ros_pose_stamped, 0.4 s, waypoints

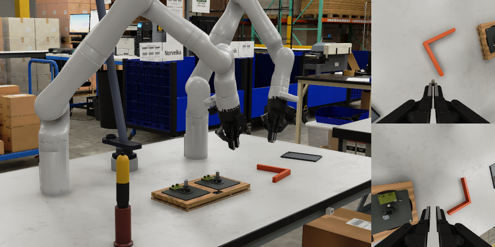R 398 154 906, -10 36 -93, 13 93 34, 11. L 363 427 882, 9 -32 -94, -30 -91 28, 2. Camera 1469 -1156 1275, -69 70 -18, 71 71 1
right_pose: {position: {x: 0.3983, y: 0.1537, z: 0.9065}, orientation: {x: -0.057, y: -0.980, z: -0.178, w: 0.064}}
right_gripper: {position: 0.0110}
left_pose: {position: {x: 0.3630, y: 0.4269, z: 0.8824}, orientation: {x: 0.975, y: -0.144, z: 0.071, w: 0.156}}
left_gripper: {position: 0.0021}

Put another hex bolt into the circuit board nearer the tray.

right_pose: {position: {x: 0.4054, y: 0.1829, z: 0.9239}, orientation: {x: -0.322, y: -0.907, z: -0.220, w: 0.159}}
left_pose: {position: {x: 0.3803, y: 0.3584, z: 0.8985}, orientation: {x: 0.895, y: -0.373, z: 0.152, w: 0.190}}
left_gripper: {position: 0.0000}
